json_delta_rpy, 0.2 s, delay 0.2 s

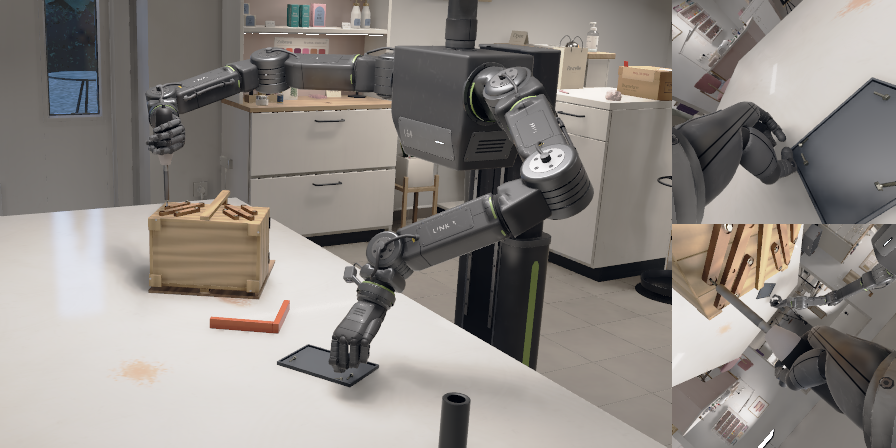R 638 -226 299, 78 59 -21, -63 76 -16, 0, tips 13 39 102, 17 47 104, 5 28 97, -11 39 103, -24 40 91. L 493 354 25, 0 0 -100, -90 -44 0, 3, tips 14 -28 90, 15 -51 92, 6 -36 62, -9 -34 56, -18 -33 50. Base. Camera 1152 1484 622, -47 -84 -26, -88 48 4

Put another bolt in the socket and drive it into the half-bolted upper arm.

{"right": {"position": {"x": 0.5, "y": -0.8, "z": -1.1}}}
